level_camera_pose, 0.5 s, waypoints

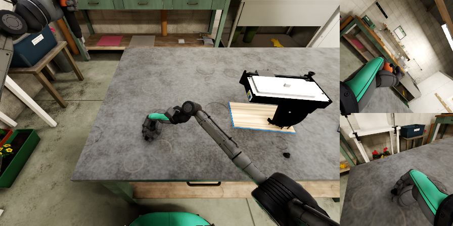R -91 514 305, -44 77 -47, -72 0 69, 10, tips 16 28 124, 16 62 125, 6 43 70, -10 40 63, -21 40 57. L -257 85 550, 86 -8 51, 51 8 -86, 0, tips 36 -63 103, 20 -36 70, 5 -35 70, -9 -32 64, -22 -32 59. Base. Camera 531, 0 77 64, 100 0 0
R477629326456577453428500569010t500500500i500500500m500500500r500500500l500500500 L436521387586492551551508414000t500500500i500500500m500500500r500500500l500500500 B500500500

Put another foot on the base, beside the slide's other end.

R477628326456577453428500569006t500503500i500498499r500500501 Lt499498499i502489488m500492486r499488490l500492490
